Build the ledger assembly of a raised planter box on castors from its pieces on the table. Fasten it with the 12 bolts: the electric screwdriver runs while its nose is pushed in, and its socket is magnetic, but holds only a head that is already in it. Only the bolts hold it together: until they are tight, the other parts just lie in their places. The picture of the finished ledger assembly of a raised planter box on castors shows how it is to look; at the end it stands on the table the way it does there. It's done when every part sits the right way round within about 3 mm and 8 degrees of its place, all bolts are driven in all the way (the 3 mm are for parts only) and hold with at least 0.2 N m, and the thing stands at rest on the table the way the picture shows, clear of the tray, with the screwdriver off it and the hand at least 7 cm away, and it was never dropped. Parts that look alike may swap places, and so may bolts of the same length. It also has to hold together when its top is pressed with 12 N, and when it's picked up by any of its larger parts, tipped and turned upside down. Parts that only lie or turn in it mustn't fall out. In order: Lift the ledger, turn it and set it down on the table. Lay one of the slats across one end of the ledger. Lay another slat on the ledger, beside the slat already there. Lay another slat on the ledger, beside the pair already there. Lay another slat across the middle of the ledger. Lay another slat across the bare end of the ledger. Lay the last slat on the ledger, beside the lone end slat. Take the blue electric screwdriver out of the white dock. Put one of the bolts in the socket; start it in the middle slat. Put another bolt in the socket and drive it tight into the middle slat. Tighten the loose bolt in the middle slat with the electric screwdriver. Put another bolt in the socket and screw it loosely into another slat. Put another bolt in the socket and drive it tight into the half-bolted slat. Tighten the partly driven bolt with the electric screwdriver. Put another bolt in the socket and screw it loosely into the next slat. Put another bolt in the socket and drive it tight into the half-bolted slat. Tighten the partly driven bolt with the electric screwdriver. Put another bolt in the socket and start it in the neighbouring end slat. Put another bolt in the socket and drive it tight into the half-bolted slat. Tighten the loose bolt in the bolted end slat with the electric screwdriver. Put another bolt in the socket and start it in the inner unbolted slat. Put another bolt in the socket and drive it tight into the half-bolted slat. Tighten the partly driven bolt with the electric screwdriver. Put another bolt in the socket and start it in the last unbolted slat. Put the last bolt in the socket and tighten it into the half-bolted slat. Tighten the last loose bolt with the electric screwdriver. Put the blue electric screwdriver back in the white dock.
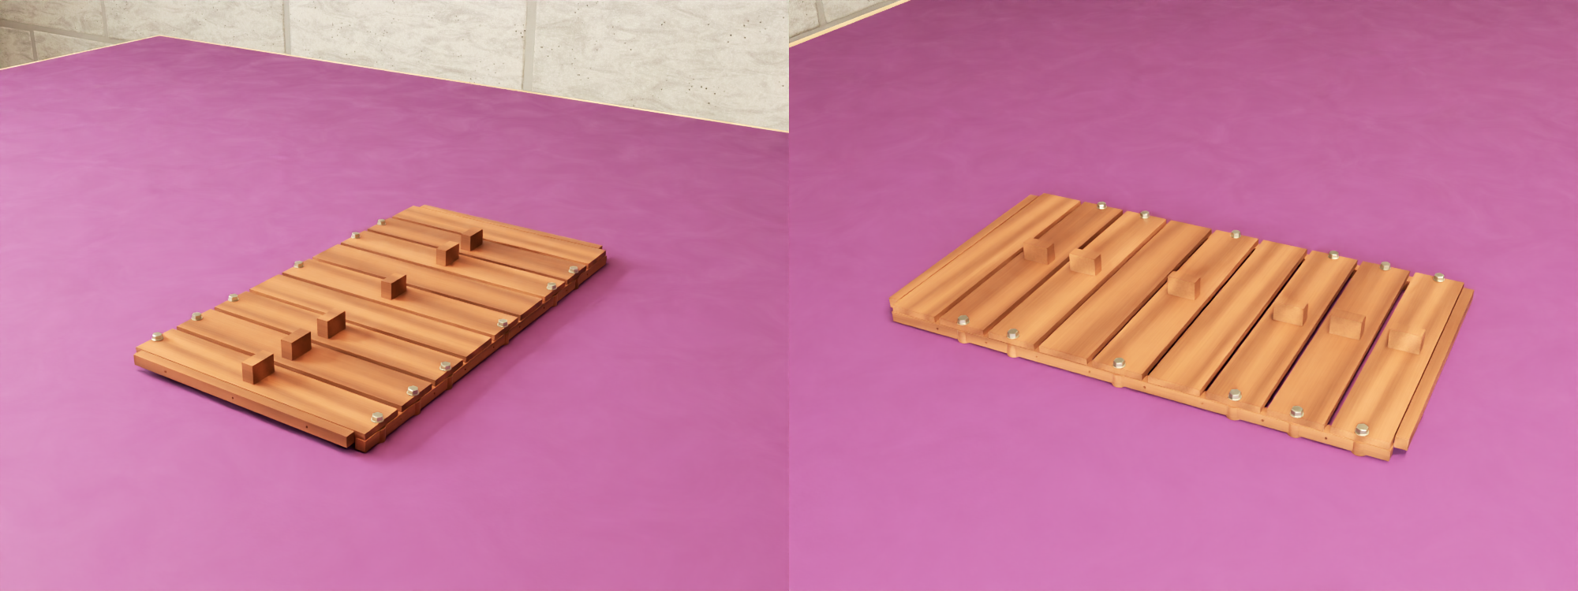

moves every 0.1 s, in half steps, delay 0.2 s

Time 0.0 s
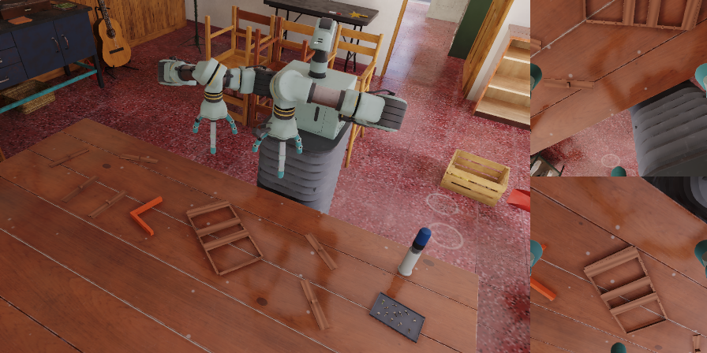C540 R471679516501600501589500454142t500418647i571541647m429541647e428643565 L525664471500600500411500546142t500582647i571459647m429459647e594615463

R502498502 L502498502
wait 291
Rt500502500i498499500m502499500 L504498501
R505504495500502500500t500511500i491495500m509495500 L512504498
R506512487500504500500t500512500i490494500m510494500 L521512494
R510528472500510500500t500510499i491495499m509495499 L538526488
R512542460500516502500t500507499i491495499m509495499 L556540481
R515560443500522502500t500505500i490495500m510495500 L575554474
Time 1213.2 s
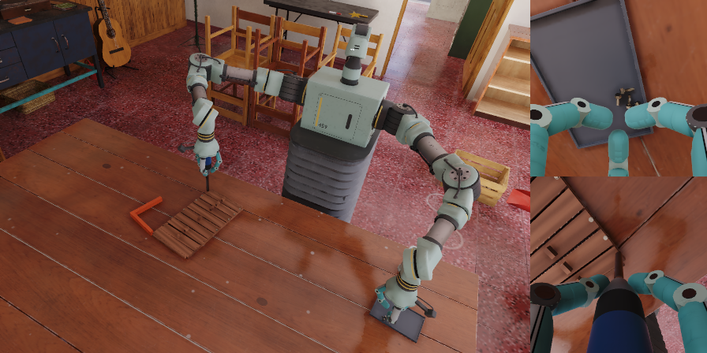C540 R463720517499600501521499598021t500482646i517509646m484508646e452645585 L615743389500600500464500407014t500515633i513493633m487492632e655655440

Rt498518491
R501504504t498518491
R501506504t498518490
Rt498518490
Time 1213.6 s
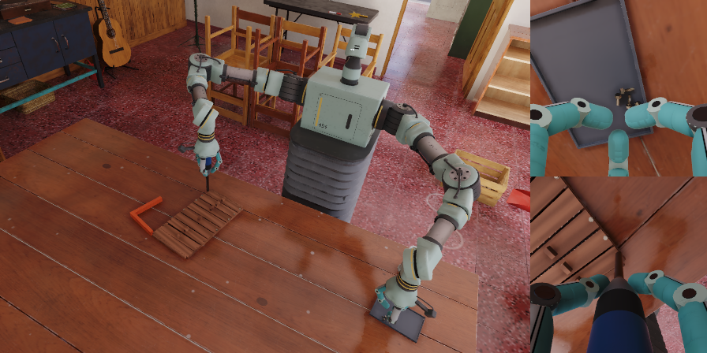C540 R463720517499600501521499598021t500482646i517509646m484508646e452645585 L615743389500600500464500407014t500515633i513493633m487492632e655655440

Rt498518490m528486480
Rt498518490
Rt498518490
Rt498518491m529485480
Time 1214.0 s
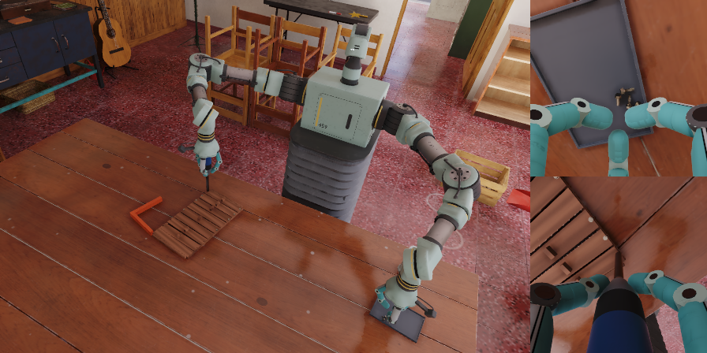C540 R463720517499600501521499598021t500482646i517509646m484508646e452645585 L615743389500600500464500407014t500515633i513493633m487492632e655655440

Rt498518491
R500504502t498518490
Rt498518490
R500506502t498518490
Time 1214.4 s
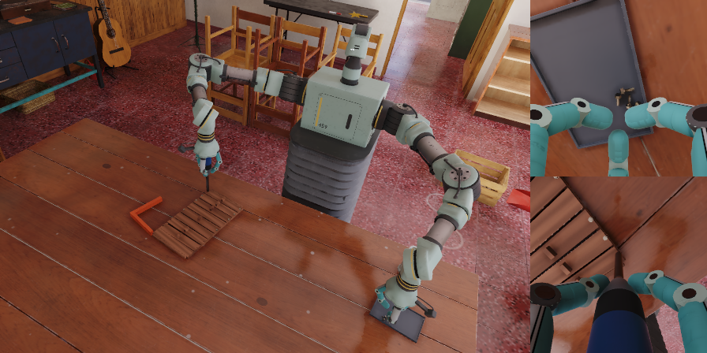C540 R463720517499600501521499598021t500482646i517509646m484508646e452646585 L615743389500600500464500407014t500515633i513493633m487492632e655656440

Rt498518490m528486480
Rt498518490
Rt498518490m529486480
Rt498518490
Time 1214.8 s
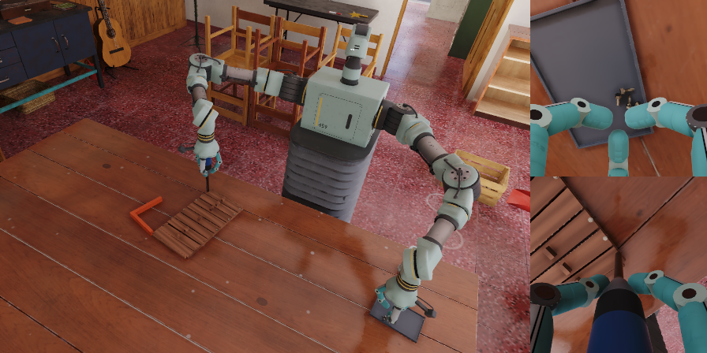C540 R463720517499600501521499598021t500482646i517509646m483508646e452646585 L615743389500600500464500407014t500515633i513493633m487492632e655655440

Rt498518491m529484479
Rt498518490i469490480m527481478
Rt498518490m526483481
Rt498518490m525484482
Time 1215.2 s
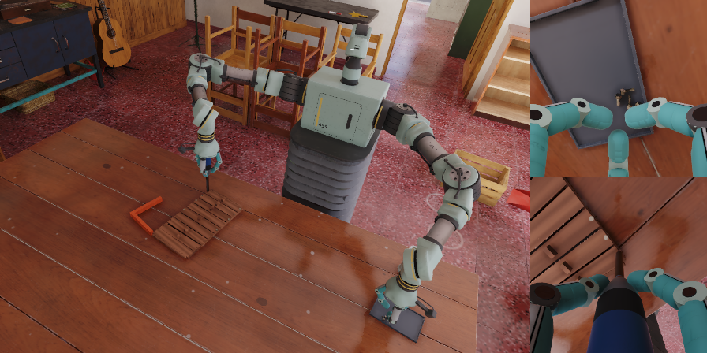C540 R463720517500600501521499598021t500482646i518507646m485510646e452646585 L615743389500600500464500407014t500515633i513493633m487492632e655656440

Rt498518490
R500500502t498518490m526483480
R500498502t498518490
R500494502t498518490i469489480
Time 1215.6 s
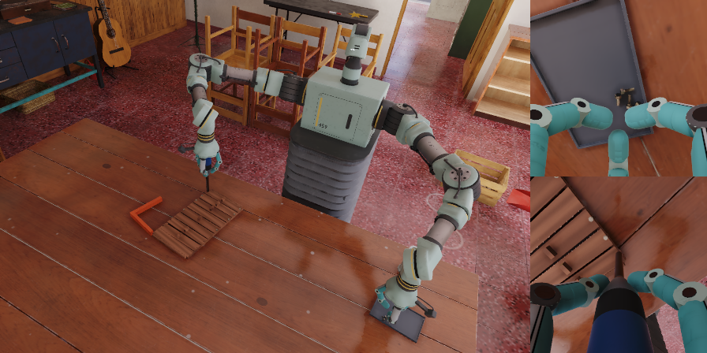C540 R463720517500600501521499598021t500482646i518508646m485509646e452646585 L615743389500600500464500407014t500515633i513493633m487492632e655656440

R501494504t498518490m525483481
Rt498518490
Rt498518490i469490480
R500498502t498518490m526483480
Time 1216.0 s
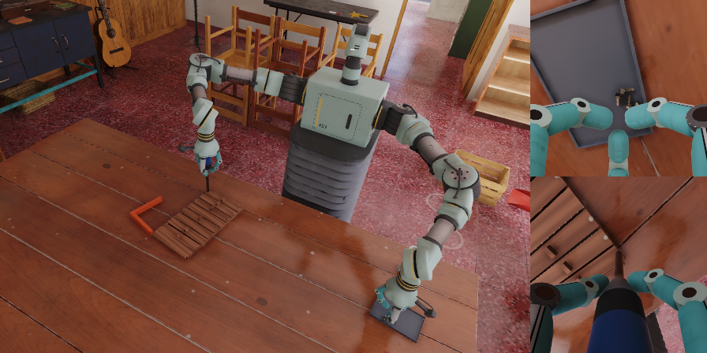C540 R463719517500600501521499598021t500482646i518508646m485509646e452645585 L615743389500600500464500407014t500515633i513493633m487492632e655656440

Rt499518490
Rt499518490m525483481
Rt499518490
Rt499518490
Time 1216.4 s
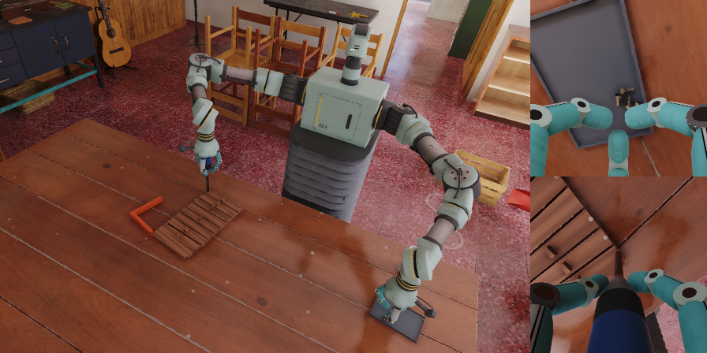C540 R463719517500600501521499598021t500482646i518508646m484509646e452645586 L615743389500600500464500407014t500515633i513493633m487492632e655655440

Rt499518490
Rt499518490
Rt499518490i469490480
Rt499518490
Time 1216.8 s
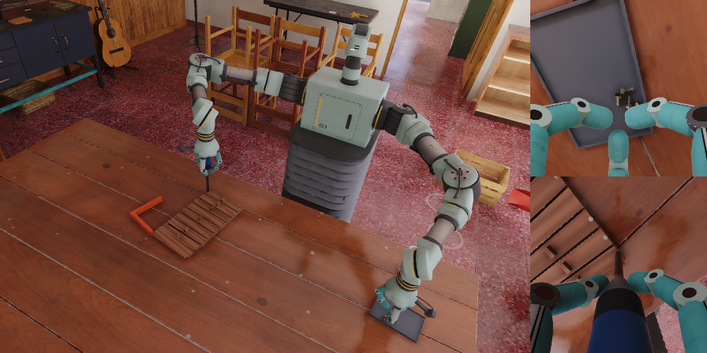C540 R463719517500600501521499598021t500482646i518508646m484509646e452645586 L615743389500600500464500407014t500515633i513493633m487492632e655655440

Rt499518490m525482481
Rt499518490
Rt499519490
Rt499519490
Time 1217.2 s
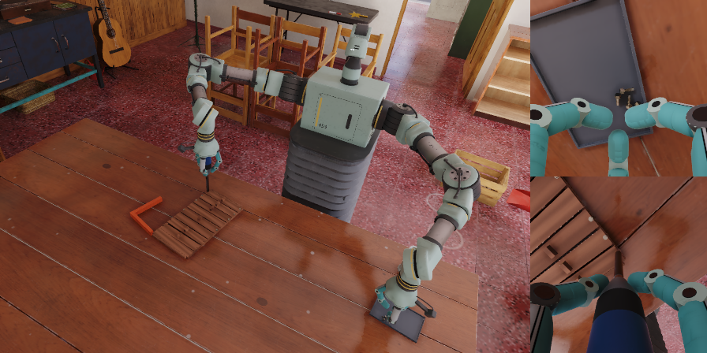C540 R463719517500600501521499598021t500482646i517508646m484508646e452645586 L615743389500600500464500407014t500515633i513493633m487492632e655655440

Rt499519490
Rt499518490i469491480
Rt499518490
Rt499518490
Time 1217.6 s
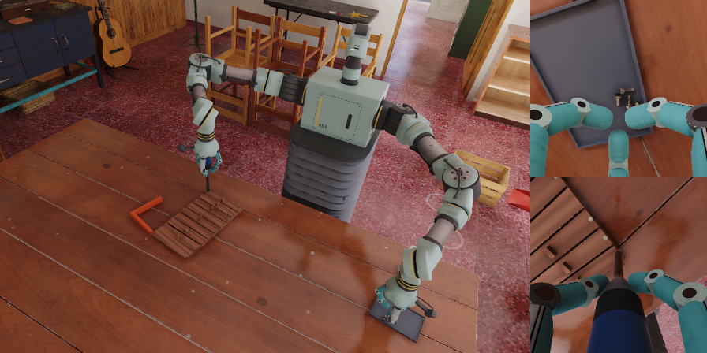C540 R463719517500600501521499598021t500482646i517508646m484508646e452645586 L615743389500600500464500407014t500515633i513493633m487492632e655655440

Rt499519490
Rt499519490m525482481
Rt499519490
Rt499518490
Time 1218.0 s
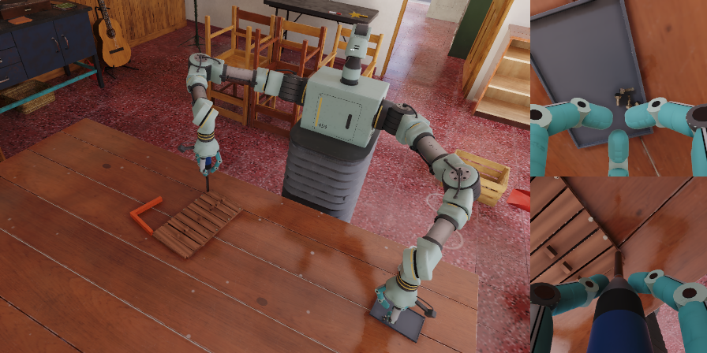C540 R463719517500600501521499598021t500482646i517509646m484508646e452645586 L615743389500600500464500407014t500515633i513493633m487492632e655655440

Rt499518490
Rt499519490
Rt499519490
Rt499519490
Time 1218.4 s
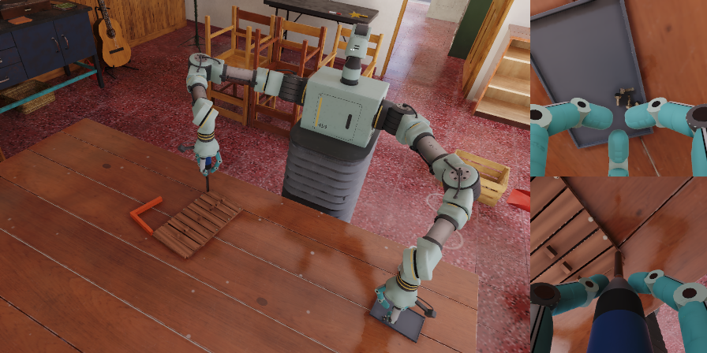C540 R463719517500600501521499598021t500482646i517509646m484508646e452645586 L615743389500600500464500407014t500515633i513493633m487492632e655655440

Rt499519490
Rt499519490
Rt499519490
Rt499519490
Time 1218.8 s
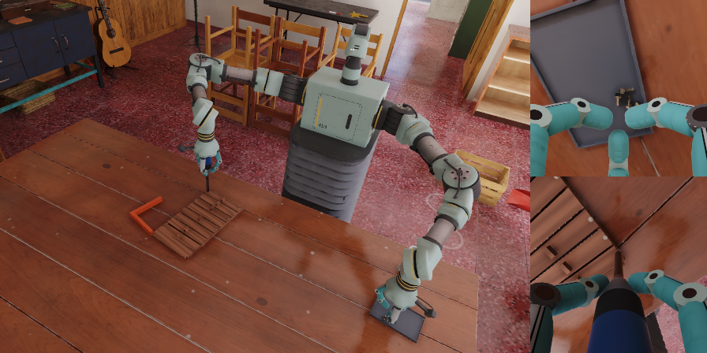C540 R463719517500600501521499598021t500482646i517509646m484508646e452645586 L615743389500600500464500407014t500515633i513493633m487492632e655655440

Rt499519490
Rt499519490
Rt499519490
Rt499519490
